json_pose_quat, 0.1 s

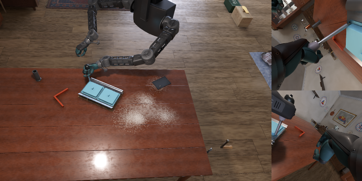R 618 -260 147, 42 0 -91, 91 0 42, 3, tips 17 34 106, 18 60 108, 6 43 74, -10 40 66. L 748 -39 178, 93 37 -6, -36 93 6, 0, tips 36 -61 104, 19 -34 72, 5 -33 72, -9 -30 66. Base. Camera 1317 883 1419, -49 -35 -80, -66 74 8
{"right": {"position": [0.618, -0.260, 0.147], "rotation": [0.152, 0.691, 0.690, 0.153], "gripper": 0.003, "thumb": [0.017, 0.034, 0.106], "index": [0.018, 0.060, 0.108], "middle": [0.006, 0.043, 0.074], "ring": [-0.010, 0.040, 0.066]}, "left": {"position": [0.748, -0.039, 0.178], "rotation": [0.668, -0.116, 0.720, 0.147], "gripper": 0.000, "thumb": [0.036, -0.061, 0.104], "index": [0.019, -0.034, 0.072], "middle": [0.005, -0.033, 0.072], "ring": [-0.009, -0.030, 0.066]}, "base": [0.000, 0.000, 0.000]}

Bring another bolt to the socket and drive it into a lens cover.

{"right": {"position": [0.618, -0.260, 0.148], "gripper": 0.002, "thumb": [0.018, 0.035, 0.106]}, "left": {"position": [0.748, -0.039, 0.176], "rotation": [0.666, -0.116, 0.722, 0.146], "thumb": [0.035, -0.063, 0.103], "index": [0.021, -0.044, 0.057], "middle": [0.005, -0.043, 0.057], "ring": [-0.010, -0.041, 0.053]}}
